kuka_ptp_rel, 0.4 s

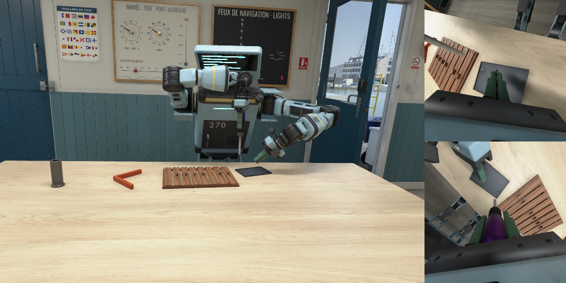R joints 146 12 -89 103 113 -90 25, 406 19 981, 0 1 -100, 92 -40 0, 34. L joints 118 53 -98 114 124 -56 57, 413 109 817, -28 -66 -70, -30 75 -58, 2. Torso joints 313. Base. Camera 1620 -242 1194, -97 11 -23, 10 99 4

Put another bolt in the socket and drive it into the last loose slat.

R: PTP_REL {A1 0.18, A2 -3.22, A3 0.58, A4 -3.56, A5 0.09, A6 -0.84, A7 -1.33}
R: GRIP(0.0)
L: PTP_REL {A1 1.25, A2 0.65, A3 -4.45, A4 -0.78, A5 8.45, A6 7.17, A7 25.74}
L: GRIP(0.0)
SET_torso({t1 -3.9})
